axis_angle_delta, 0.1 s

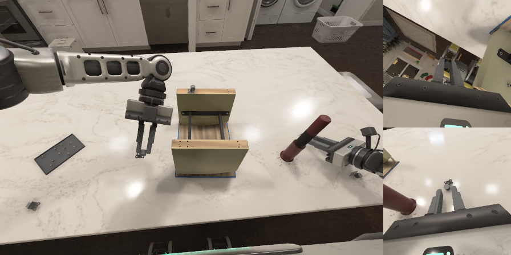R 412 -492 793, 80 34 -50, 39 -92 0, 22. L 338 106 935, -71 23 -67, -1 -95 -32, 14. Base. Head -4 53. Camera 114 -5 1312, 60 -4 -80, -7 -100 0

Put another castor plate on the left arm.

right position: 0.0 0.0 0.0
left position: 0.1 -2.6 2.1; rotation: -0.81 0.57 -0.13 14.8; gripper: 0.0
base: 0.0 0.0 0.0
head: 0.0 -0.1
